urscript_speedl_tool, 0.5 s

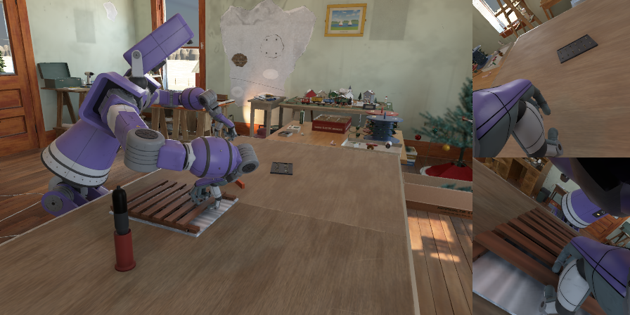R -94 462 956, -13 99 3, -90 -14 41, 15, tips 17 26 106, 17 67 107, 7 44 73, -10 40 64. L -49 395 1558, -12 99 -4, -99 -12 -6, 15, tips 17 -26 107, 17 -68 108, 6 -44 74, -10 -40 66. Base. Camera 1237, 1 29 96, 100 -2 0

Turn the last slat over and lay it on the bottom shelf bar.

speedl(in_tool([0.000, -0.001, -0.008, 0.00, 0.00, 0.00]), a=5) # right
rq_move(215) # right
set_thumb([0.000, 0.000, 0.000]) # right
set_index([0.000, 0.000, 0.000]) # right
set_middle([0.000, 0.000, 0.000]) # right
set_ring([0.000, 0.000, 0.000]) # right
speedl(in_tool([0.000, 0.000, 0.000, 0.00, 0.00, 0.00]), a=5) # left
rq_move(215) # left
set_thumb([0.000, 0.000, 0.000]) # left
set_index([0.000, 0.000, 0.000]) # left
set_middle([0.000, 0.000, 0.000]) # left
set_ring([0.000, 0.000, 0.000]) # left
set_base([0.000, 0.000, 0.000])
